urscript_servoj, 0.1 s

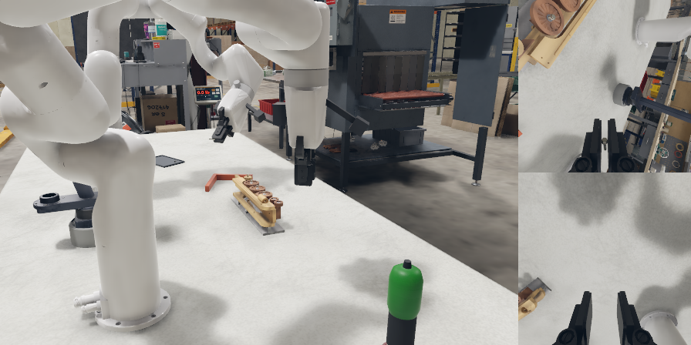R joints 39 -37 -36 145 -23 68 55, 379 -340 979, 1 0 -100, -60 -80 0, 26. L joints 2 6 1 125 36 92 -56, 364 167 949, -58 -57 -58, -40 -42 81, 6. Camera 37 -1019 1201, 34 90 -29, 94 -35 -1
servoj([0.6886, -0.6461, -0.6236, 2.5332, -0.3939, 1.1805, 0.9592]) # right
rq_move(181) # right
servoj([0.0389, 0.1120, 0.0115, 2.1830, 0.6345, 1.5997, -0.9705]) # left
rq_move(238) # left

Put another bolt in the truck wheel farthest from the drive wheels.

servoj([0.0613, 0.2256, 0.0686, 2.0977, 0.7394, 1.6082, -1.2220]) # left
rq_move(245) # left
